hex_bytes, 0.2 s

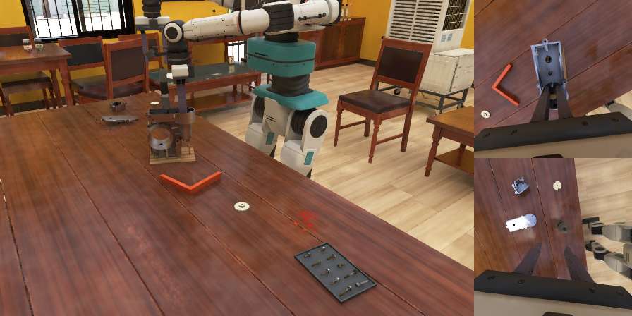R -321 297 1474, 0 100 0, 97 0 26, 60. L -175 400 1136, 2 100 0, -19 0 98, 16. Base. Camera 553, 0 44 90, 100 -1 0

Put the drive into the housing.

8008008008008008008778017F982D800800800EF7800800800
